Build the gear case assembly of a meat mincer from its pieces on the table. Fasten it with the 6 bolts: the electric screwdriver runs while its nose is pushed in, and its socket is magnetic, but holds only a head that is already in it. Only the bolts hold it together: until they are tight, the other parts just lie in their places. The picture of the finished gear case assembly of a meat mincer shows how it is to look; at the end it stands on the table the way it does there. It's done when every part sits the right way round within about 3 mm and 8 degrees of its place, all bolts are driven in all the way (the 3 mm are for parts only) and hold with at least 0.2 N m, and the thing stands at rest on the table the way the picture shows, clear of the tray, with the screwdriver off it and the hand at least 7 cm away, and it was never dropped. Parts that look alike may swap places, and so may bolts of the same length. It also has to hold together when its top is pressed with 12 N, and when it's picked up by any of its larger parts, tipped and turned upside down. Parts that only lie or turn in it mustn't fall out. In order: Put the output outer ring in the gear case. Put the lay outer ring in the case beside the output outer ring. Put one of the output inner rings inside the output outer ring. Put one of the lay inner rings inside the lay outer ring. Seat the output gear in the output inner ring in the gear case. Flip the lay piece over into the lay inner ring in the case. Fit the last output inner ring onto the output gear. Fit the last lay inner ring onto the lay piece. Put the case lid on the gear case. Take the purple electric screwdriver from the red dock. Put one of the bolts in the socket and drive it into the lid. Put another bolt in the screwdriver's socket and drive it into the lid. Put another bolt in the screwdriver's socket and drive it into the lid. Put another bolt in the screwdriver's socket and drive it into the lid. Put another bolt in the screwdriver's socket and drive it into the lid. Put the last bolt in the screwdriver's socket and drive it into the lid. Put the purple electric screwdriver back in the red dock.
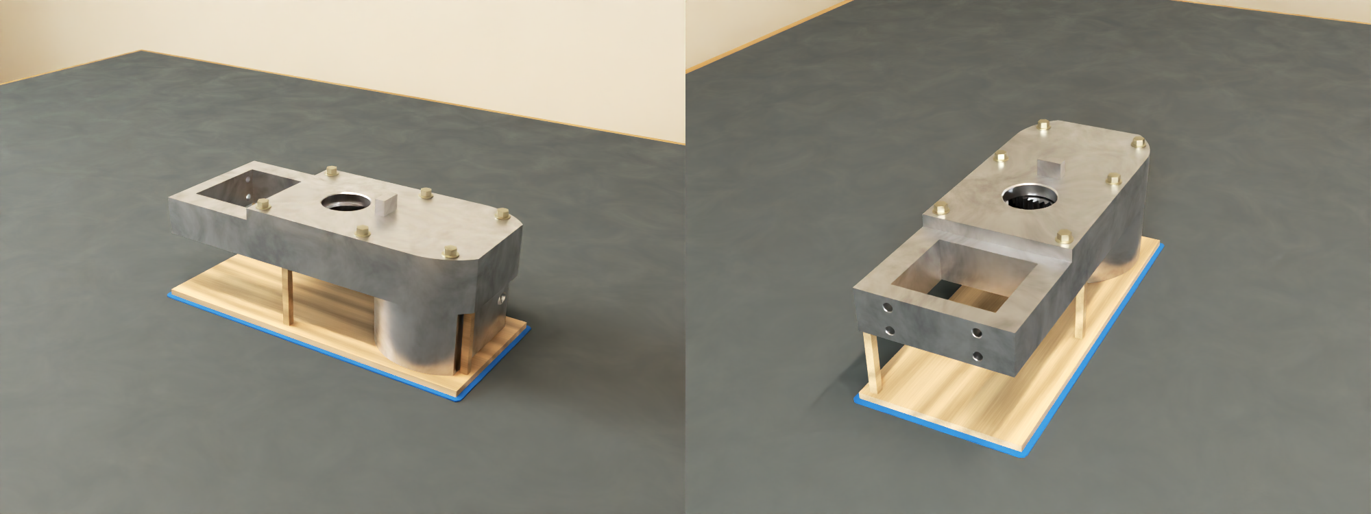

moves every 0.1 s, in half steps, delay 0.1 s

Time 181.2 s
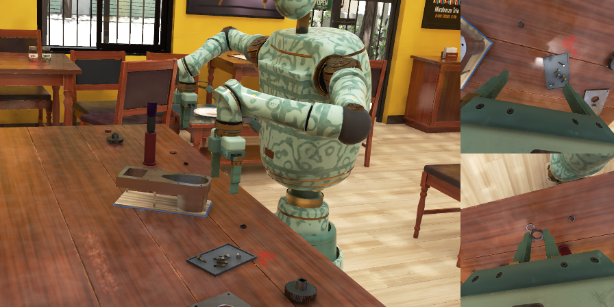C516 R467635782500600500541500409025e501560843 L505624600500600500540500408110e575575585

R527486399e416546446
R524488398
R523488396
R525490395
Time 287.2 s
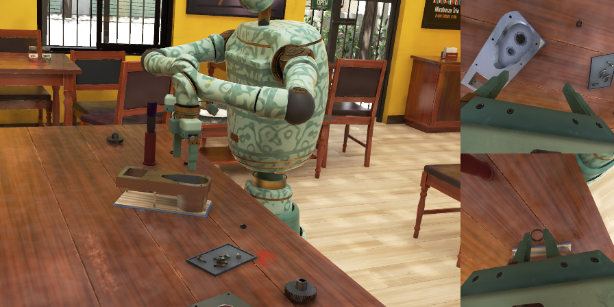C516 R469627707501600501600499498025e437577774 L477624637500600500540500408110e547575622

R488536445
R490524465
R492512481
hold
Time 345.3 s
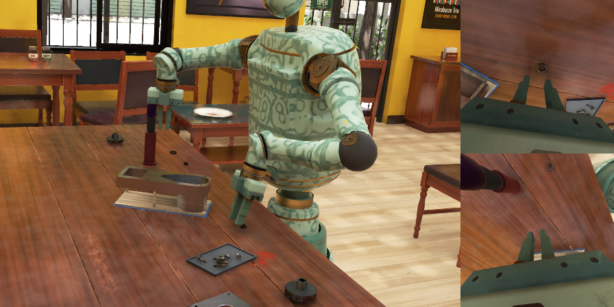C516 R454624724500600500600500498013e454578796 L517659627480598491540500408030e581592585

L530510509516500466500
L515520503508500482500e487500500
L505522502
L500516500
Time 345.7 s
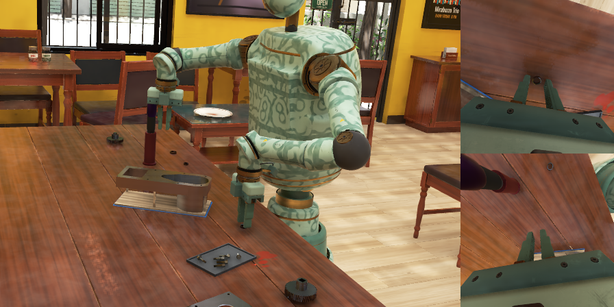C516 R454624724500600500600500498013e454578796 L521662628500600500540500408030e577591584

L502510499
L500504500
L500502500
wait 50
L500498500
L500494500500500500497
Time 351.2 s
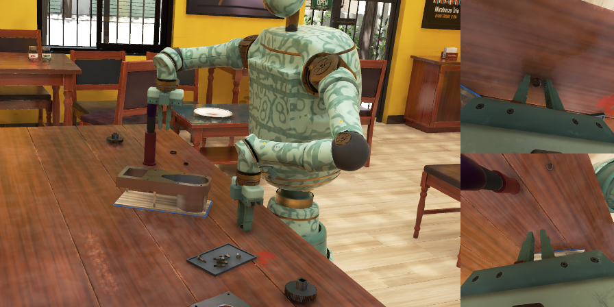C516 R454624724500600500600500498013e454578796 L521663628500600500540500408030e576592585

hold
L500496500500500500497
hold
L500500500500500500497
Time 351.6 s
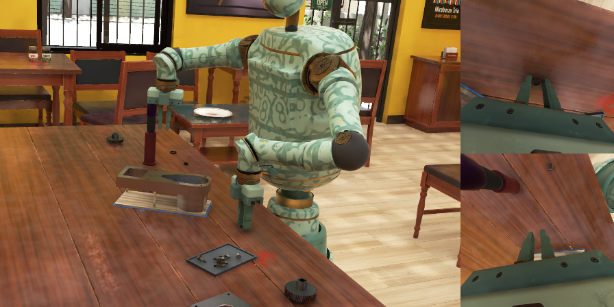C516 R454624724500600500600500498013e454578796 L521663628500600500540500408024e576591584

hold
L501500502501500502497
hold
L502498499500500500497
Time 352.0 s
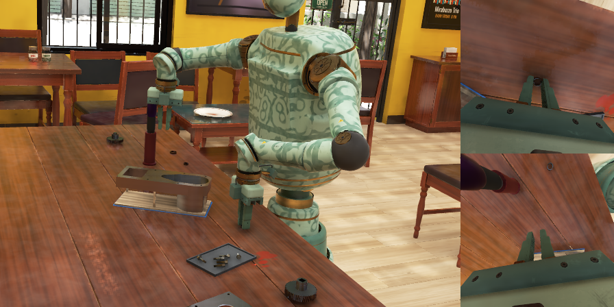C516 R454624724500600500600500498013e454578796 L521663628500600500540500408018e576591584

hold
L500500500
L501500502500500500496
L501500502500500500509
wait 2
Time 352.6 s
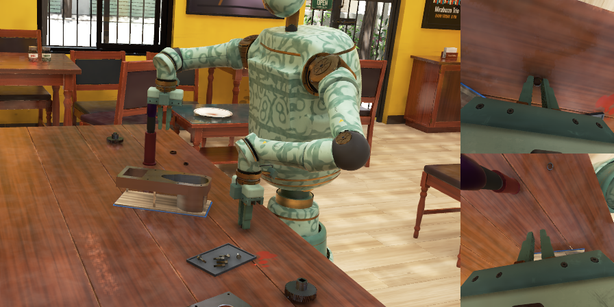C516 R454624724500600500600500498013e454578796 L521663628500600500540500408017e576591584

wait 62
L500498500500500500490
L500492500
L498482501
L496466505
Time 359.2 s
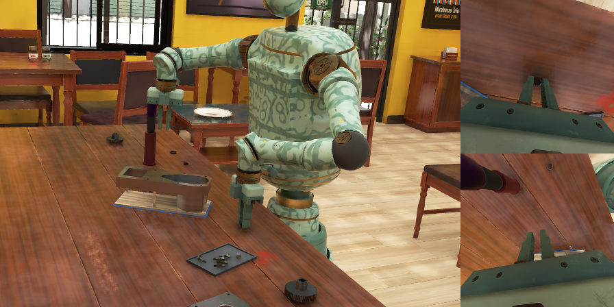C516 R454624724500600500600500498013e454578796 L521662628500600500540500408017e576591584

L490450507
L478432514
L464424522
L450422529
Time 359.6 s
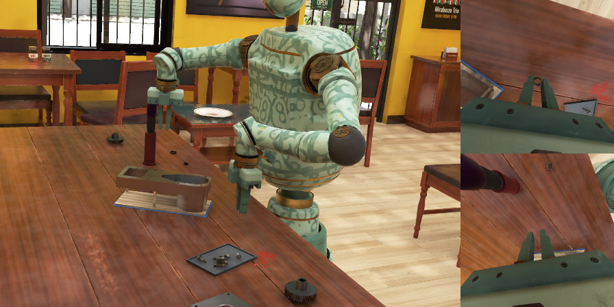C516 R454624724500600500600500498013e454578796 L518650630500600500540500408017e574588583

L440426537
L430434543
L421444547
L418456551
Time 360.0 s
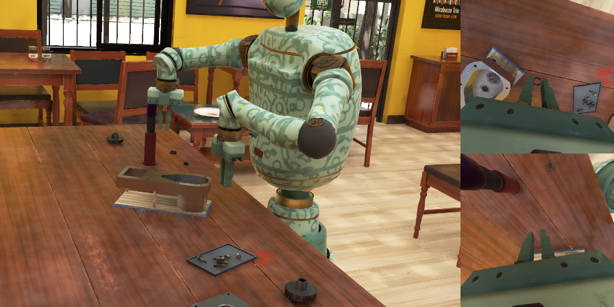C516 R454624724500600500600500498013e454578796 L504635638500600500540500408017e556586584

L418468551
L416478550
L418490549
L422506549e431514553
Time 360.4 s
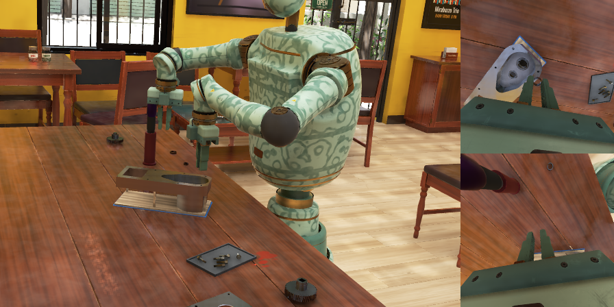C516 R454624724500600500600500498013e454578796 L487629648501600500540499408017e535582592

L433520543
L449530532
L466532521
L483526511
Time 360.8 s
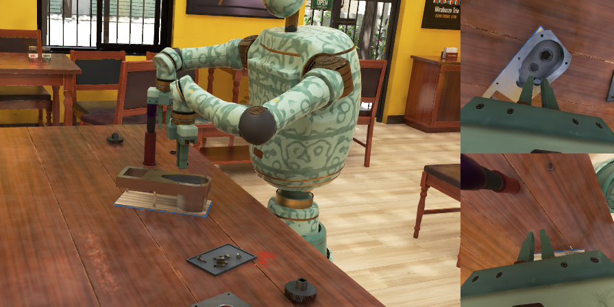C516 R454624724500600500600500498013e454578796 L474634656501600500540499408017e522585603

L494518506
hold
L500502500
hold
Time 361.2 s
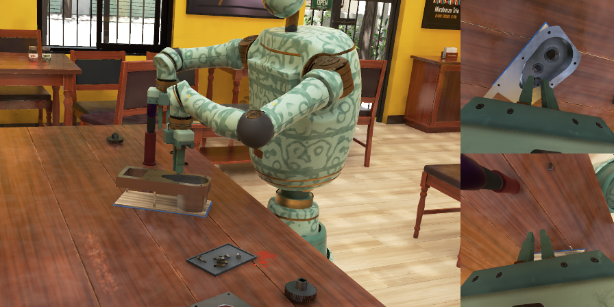C516 R454624724500600500600500498013e454578796 L472637657500600500540500408017e521588605

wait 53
L503502501498500501500
L508506502497500504500
L513514507497500506500
L514522508497500511500
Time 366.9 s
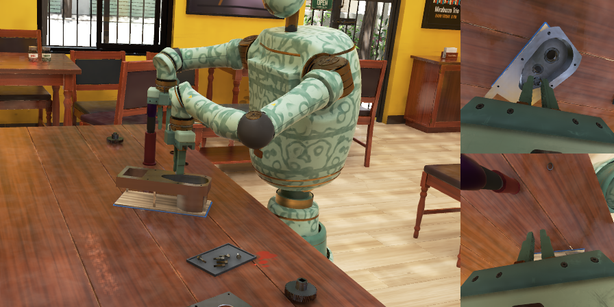C516 R454624724500600500600500498013e454578796 L473638658498600499540500408017e522589605

L510530506495500512500
L505534502495500512500e518534504
L500530500495500512500
L500522500496500509500
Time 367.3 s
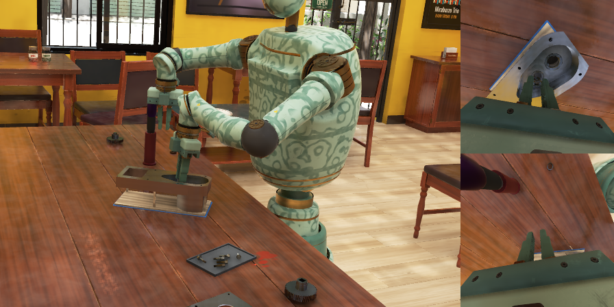C516 R454624724500600500600500498013e454578796 L474644659491599496540500408017e525594605

L500516500498500505500
L500510500
L500508500
hold
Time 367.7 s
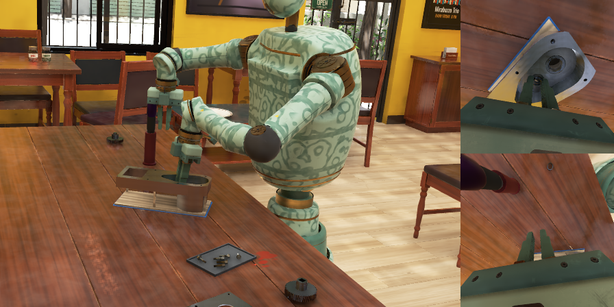C516 R454624724500600500600500498013e454578796 L474648659487599494540500408017e527597606

L502504499
hold
L504502500
hold
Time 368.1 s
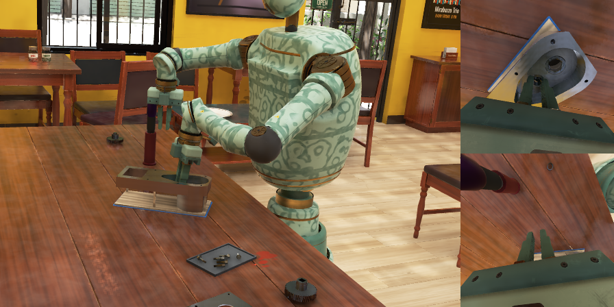C516 R454624724500600500600500498013e454578796 L474648659487599494540500408017e527598606

L504502503
hold
hold
L501502502501500497500
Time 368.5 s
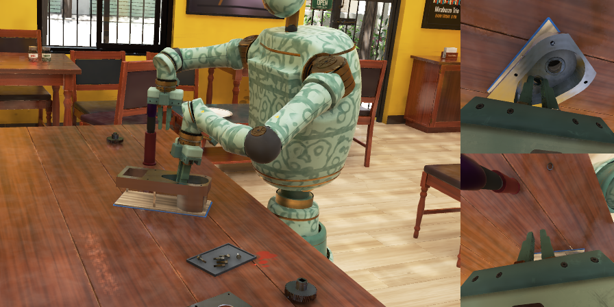C516 R454624724500600500600500498013e454578796 L475648659487599494540500408017e527598606

L501502502502500495500
L503502501503500494500
L503502501505500493500
L502502499504500491500
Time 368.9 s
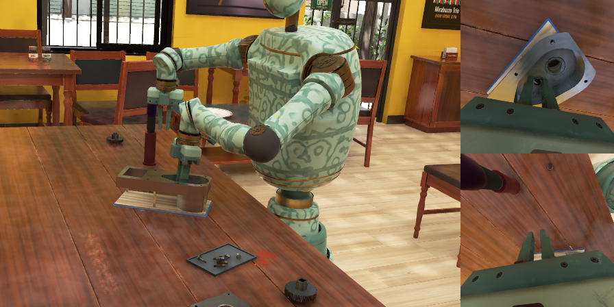C516 R454624724500600500600500498013e454578796 L475649659490599496540500408017e526598606

L500502500505500488500
L500504500505500488500
L500504500504500491500
hold
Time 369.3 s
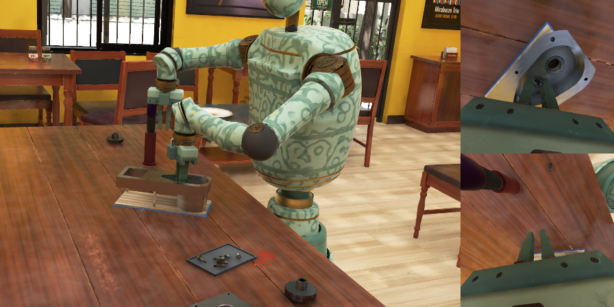C516 R454624724500600500600500498013e454578796 L474649659499600499540500408017e525597607

L501502502
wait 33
L500502500
L500500500
hold
L500500500500500500515
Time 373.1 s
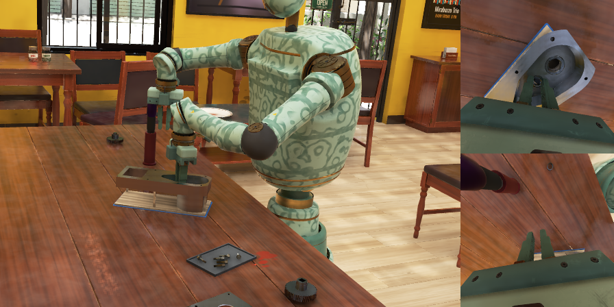C516 R454624724500600500600500498013e454578796 L474649659500600500540500408017e525596607

L500500500500500500511
hold
hold
hold
L500494500
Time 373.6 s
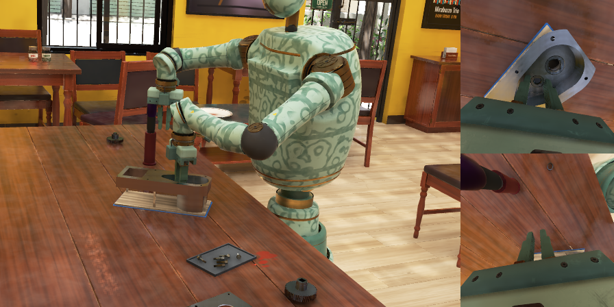C516 R454624724500600500600500498013e454578796 L474649659500600500540500408028e525596607

L500488500
L500488500
hold
hold
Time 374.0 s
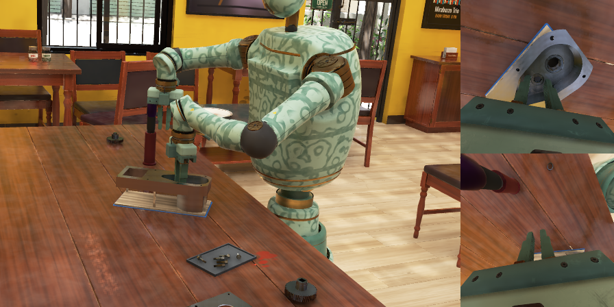C516 R454624724500600500600500498013e454578796 L474647659500600500540500408028e524595607

L503500501500500500480
hold
hold
hold
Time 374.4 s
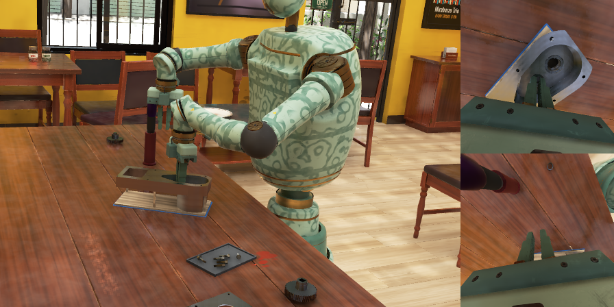C516 R454624724500600500600500498013e454578796 L474647659500600500540500408005e524595607

hold
L500502500
L500506500
L500508500
L500506500
L500506500
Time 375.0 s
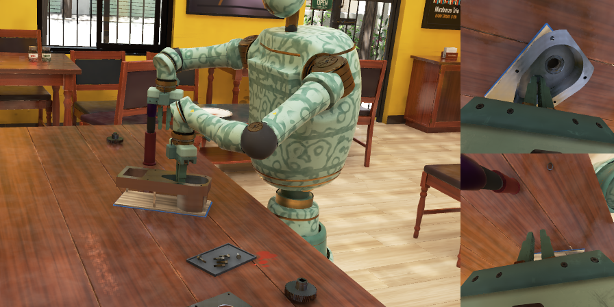C516 R454624724500600500600500498013e454578796 L474648659500600500540500408005e524596607

hold
L503504501
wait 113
L503496501
L503488501
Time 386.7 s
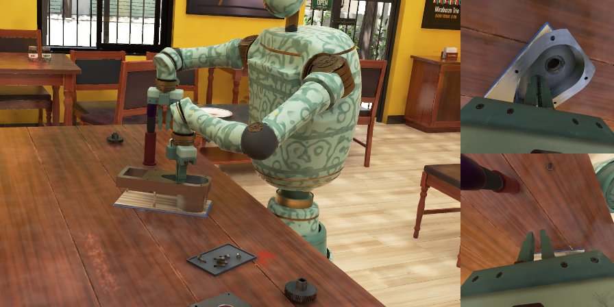C516 R454624724500600500600500498013e454578796 L474649659500600499540500408005e525596607

L500470500
L500456500
L503446494
L508446486e501468481
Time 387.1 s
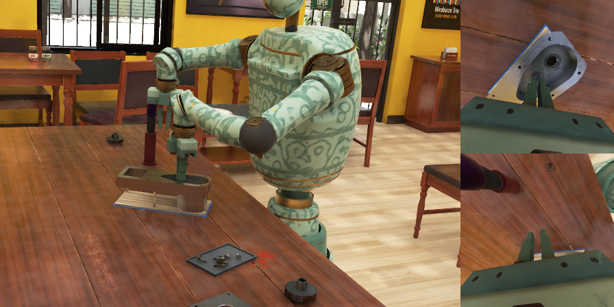C516 R454624724500600500600500498013e454578796 L474642659499600499540500408005e523592606

L519454467501500497500
L530464447503500496540
L541474428502500495540
L547482415502500495540e568486445
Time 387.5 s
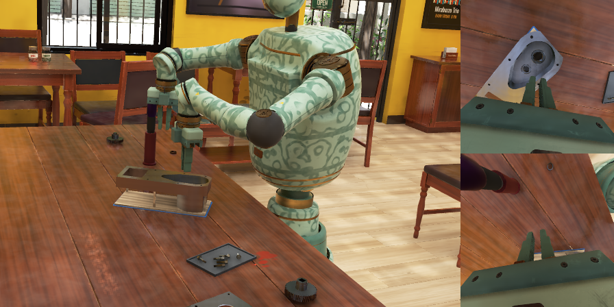C516 R454624724500600500600500498013e454578796 L479633650501600501540500408025e527586599

L552490408502500495540
L553496405502500495500
L554498402502500492500
L554502402
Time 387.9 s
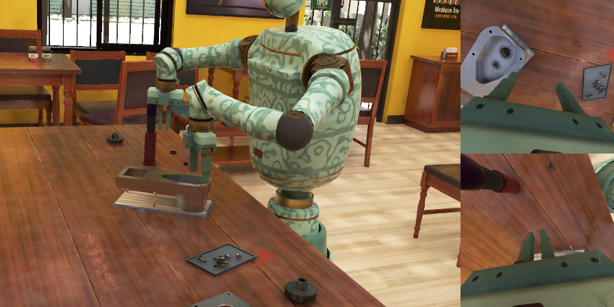C516 R454624724500600500600500498013e454578796 L490631631504600502540500408081e543583588

L552504403502500495500
L553506405502500495500e582492479
L553506405501500493500
L555508404501500493500
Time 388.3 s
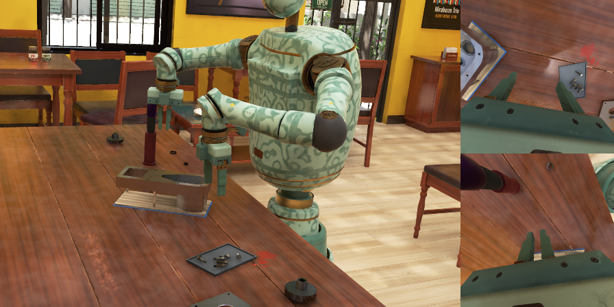C516 R454624724500600500600500498013e454578796 L501632611508600504540500408081e561580582

L554510402502500495500
L555512404502500495500
L553512405502500495500
L553514405502500495500
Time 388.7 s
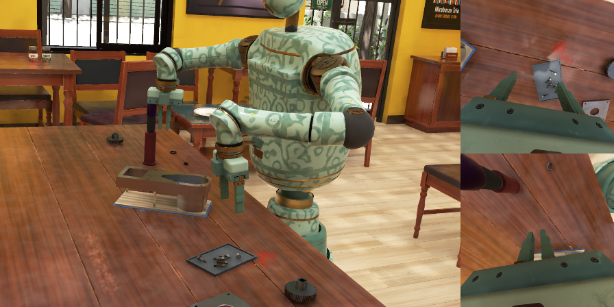C516 R454624724500600500600500498013e454578796 L512634591512599506540500408081e576576580

L553516405502500495500
L553518405500500496500
L554522407500500496500
L552522408502500495500
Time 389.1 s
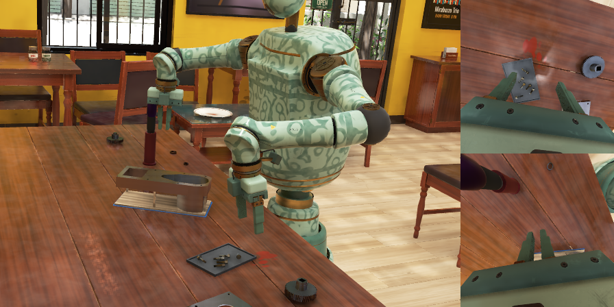C516 R454624724500600500600500498013e454578796 L523638570515599507539501408081e585573580

L553524405501500493500
L553526405
L551530406500500496500
L551530409500500496500
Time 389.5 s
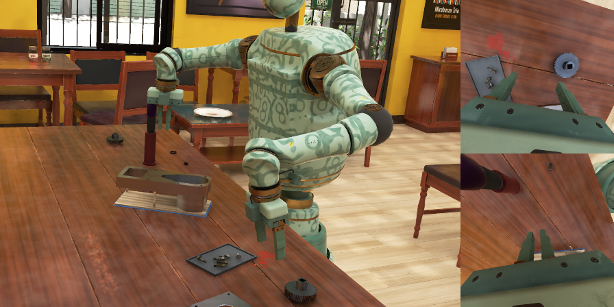C516 R454624724500600500600500498013e454578796 L535644550519598509540500408081e586574580

L544528417500500496500
L538526427500500496500
L529520448500500496500
L518514470
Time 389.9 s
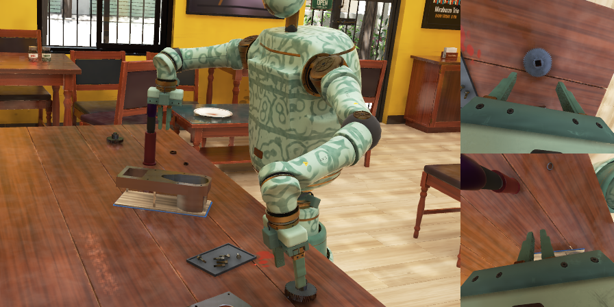C516 R454624724500600500600500498013e454578796 L544649534522597511540501408081e580578580

L507506487
L502500495
hold
hold
L498500501
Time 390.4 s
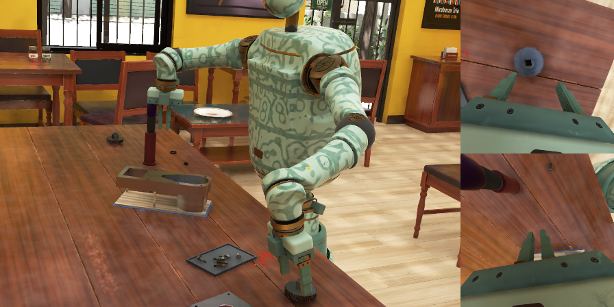C516 R454624724500600500600500498013e454578796 L546651531523597510540500408081e577580581

hold
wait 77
L501500502498500501461
L507500508498504505500
L513502516496510514500
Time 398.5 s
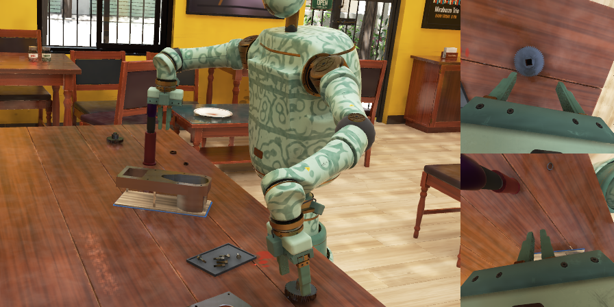C516 R454624724500600500600500498013e454578796 L545651531523597509540500408081e577580581

L520504528494518526500
L524506539490522533500
L522512536492520527500
L514520526494516519500
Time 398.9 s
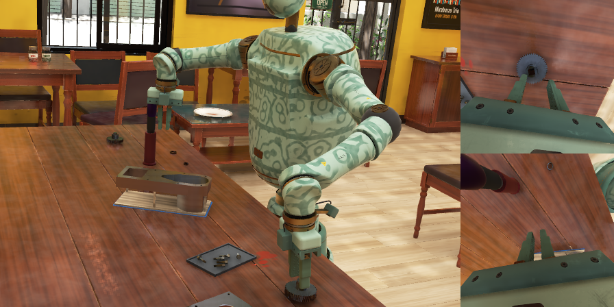C516 R454624724500600500600500498013e454578796 L549652536508600503529500404042e594572581

L507526512497508511500
L504524503
L503516501
L501508502
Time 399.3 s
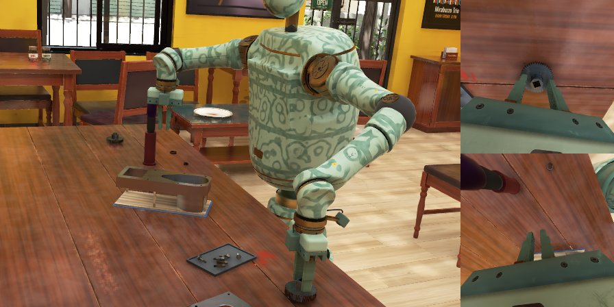C516 R454624724500600500600500498013e454578796 L551657540500600499522499403042e598567582

hold
L500500500500500500460
hold
hold
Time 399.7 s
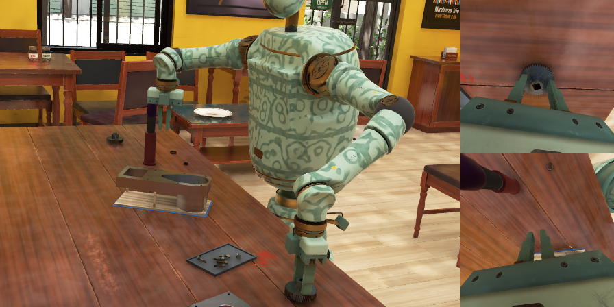C516 R454624724500600500600500498013e454578796 L551658540500600499522499403034e598568582

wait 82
L500498500
L500492500
L499486503500502500500
L495472512500508500500
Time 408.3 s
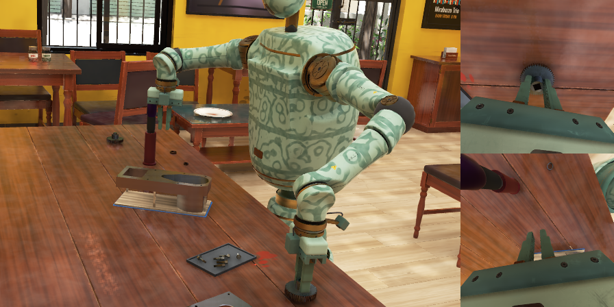C516 R454624724500600500600500498013e454578796 L551658540500600499522500403025e598568582

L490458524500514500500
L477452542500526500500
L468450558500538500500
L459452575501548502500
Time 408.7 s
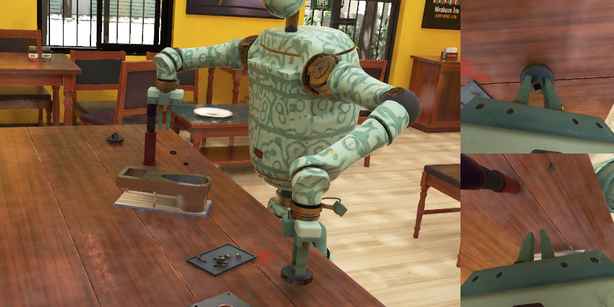C516 R454624724500600500600500498013e454578796 L547650546500600499508499400025e601563583

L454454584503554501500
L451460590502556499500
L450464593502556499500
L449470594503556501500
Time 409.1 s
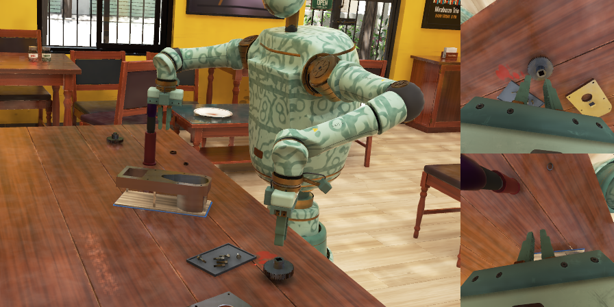C516 R454624724500600500600500498013e454578796 L537641564499600499470499405026e602560583

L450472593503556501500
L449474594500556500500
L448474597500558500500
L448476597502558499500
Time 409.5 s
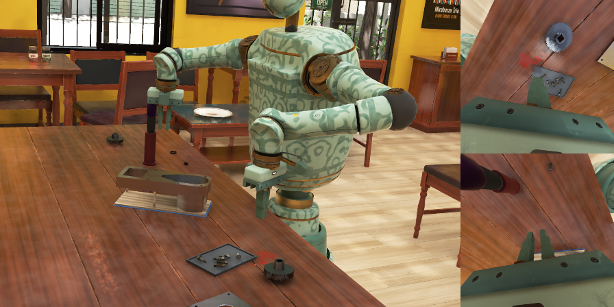C516 R454624724500600500600500498013e454578796 L526635583499600500434499425000e599564582

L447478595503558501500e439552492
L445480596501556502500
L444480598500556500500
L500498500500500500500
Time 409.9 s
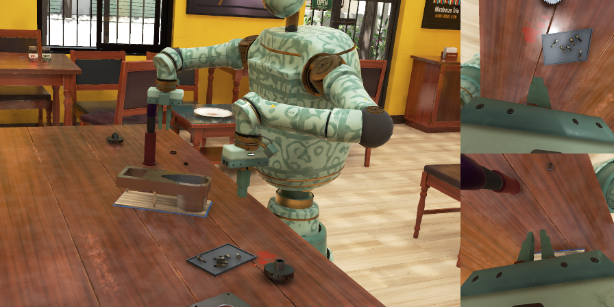C516 R454624724500600500600500498013e454578796 L515630603499600501409499458000e586575580

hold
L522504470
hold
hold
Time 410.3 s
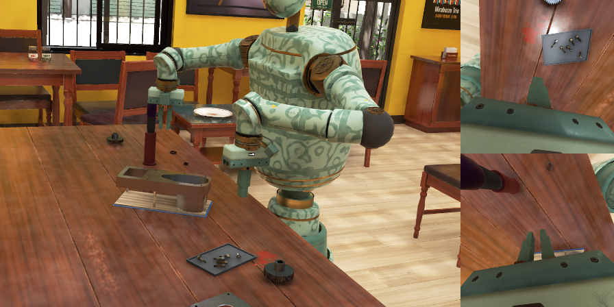C516 R454624724500600500600500498013e454578796 L516630601499600501411499454000e586575580

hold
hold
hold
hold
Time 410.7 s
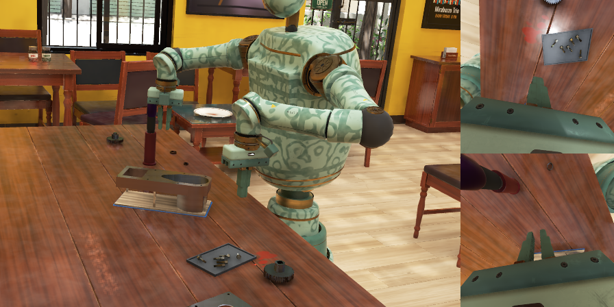C516 R454624724500600500600500498013e454578796 L516630601499600501411499454000e586575580

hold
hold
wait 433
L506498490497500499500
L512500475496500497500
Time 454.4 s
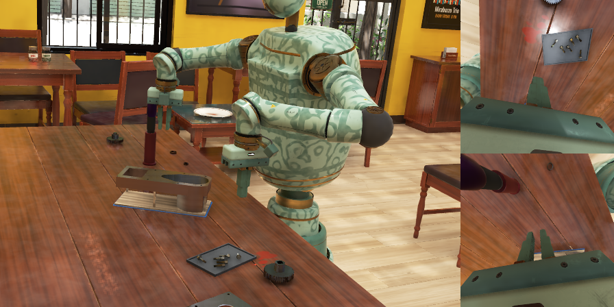C516 R454624724500600500600500498013e454578796 L516630601499600501411499454000e587575580

L518506454493500495500
L527512436488500495540
L532524421485500494540
L536536415485500492540
